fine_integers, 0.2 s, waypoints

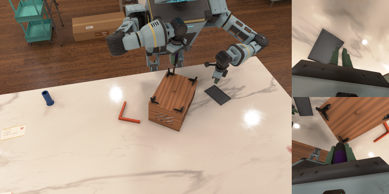R 361 -85 285, 0 1 -100, 56 -83 -1, 29. L 376 212 71, -10 10 -99, -70 70 14, 12. Base. Camera 1256 -431 1082, -63 13 -76, 20 98 -1
36067,-8542,28470,-29921,-9209,11,2900,37644,21202,7126,11732,-28439,-2030,1237,0,0,0

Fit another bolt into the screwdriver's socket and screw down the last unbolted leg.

36052,-8549,28390,-29942,-9192,-52,28,37786,21217,7438,11752,-28486,-2015,1237,8,-2,0
